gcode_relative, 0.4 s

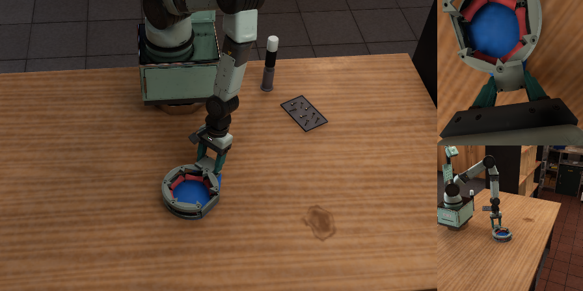R 356 66 54, 14 -15 -98, -72 -70 0, 57. Camera 1486 -98 1429, -65 11 -75, 12 99 4

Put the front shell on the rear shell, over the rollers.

G91 G1 X0.3 Y0.9 Z-2.5 A0.3 B0.5 C0.0 S47.2
